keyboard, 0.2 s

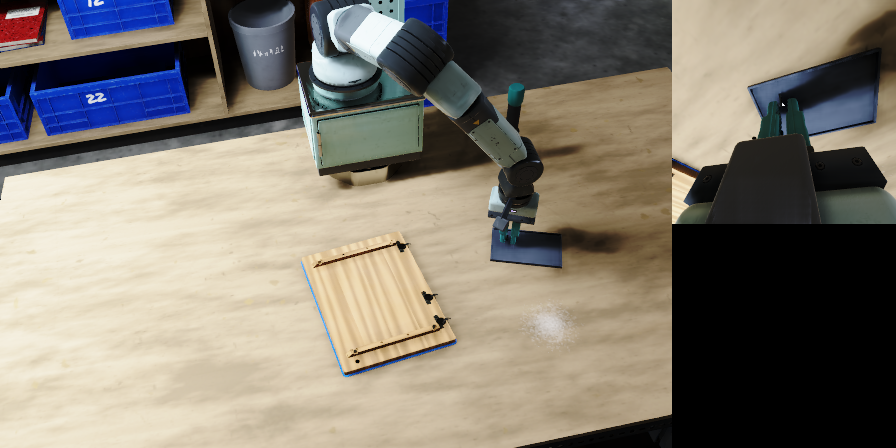R 301 1147 1073, 2 100 7, 96 0 -30, 11. Camera 1173, -5 71 70, 100 6 0

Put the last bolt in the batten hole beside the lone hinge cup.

> a2 f7 s4
